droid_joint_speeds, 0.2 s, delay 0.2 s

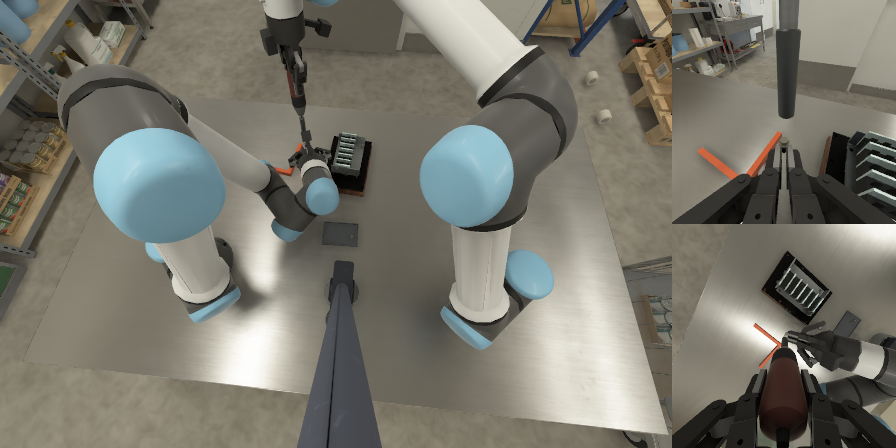R joints 44 31 49 75 87 -77, 447 160 345, -11 -3 -99, -85 -52 11, 37. L joints 47 18 142 194 143 -130, 398 144 139, 81 29 -50, 34 -94 0, 4. Camera -104 6 838, 36 4 -93, 10 -100 0

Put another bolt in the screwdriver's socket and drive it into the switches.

[0.00, 0.00, 0.00, 0.00, 0.00, 0.00, 0.69, 0.00, 0.00, 0.00, 0.00, 0.00, 0.00, 0.97]
